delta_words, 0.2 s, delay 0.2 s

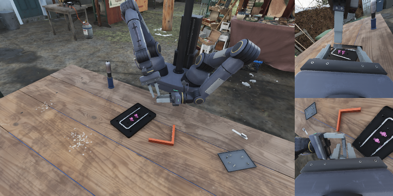R 61 550 720, 35 83 -44, -93 36 -7, 22. L 81 583 723, -99 12 6, 11 43 89, 85. Base. Camera 1474, 1 63 78, 100 -2 0

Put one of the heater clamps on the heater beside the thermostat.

R right 4 down 10 near 7 tipaway 0 L right 1 close 10 B500500500
